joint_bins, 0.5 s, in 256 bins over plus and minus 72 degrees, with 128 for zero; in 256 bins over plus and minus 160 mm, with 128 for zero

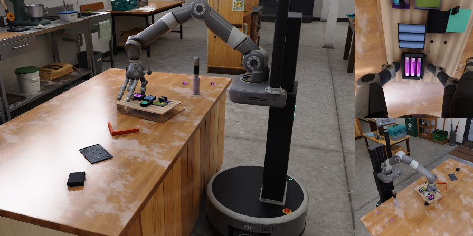R joints 1 45 20 80 -35 69 -75, 688 130 80, -2 0 -100, 21 98 -1, 69, tips 0 -48 176, 30 125 157, 0 45 178, -30 124 158. Torso joints 662. Base. Camera -168 1866 751, 31 -87 -39, -94 -33 -2

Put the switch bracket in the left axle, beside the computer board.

128 127 128 128 128 130 127 117 128 128 128 128 128 128 128 128 128 128 128 128 128 128 128 128
